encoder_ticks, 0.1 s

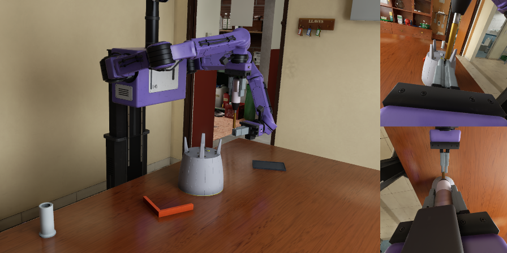R joints 105 10 94 77 60 123 115, 495 31 360, 0 0 -100, 100 2 0, 36. L joints 102 20 23 79 83 -93 61, 501 40 194, -17 -98 -1, -98 17 0, 3. Torso joints 774. Base. Camera 1288 -1297 619, -59 77 -26, 79 62 4
3245,2159,3115,2927,2734,3453,3356,36,3205,2271,2312,2942,2997,995,2741,3,774,0,0,2048

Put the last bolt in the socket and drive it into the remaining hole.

3252,2149,3115,2912,2737,3459,3348,25,3205,2272,2313,2943,2998,993,2741,5,774,0,0,2048
